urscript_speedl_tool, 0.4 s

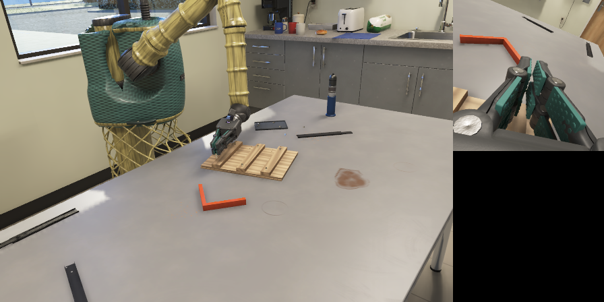R -68 528 1179, -40 23 -89, -91 0 41, 6. Base. Camera 1374, -3 42 91, 100 6 0

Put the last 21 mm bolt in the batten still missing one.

speedl(in_tool([-0.023, 0.000, 0.004, 0.00, -0.01, 0.00]), a=5)
rq_move(255)
set_base([0.000, 0.000, 0.000])
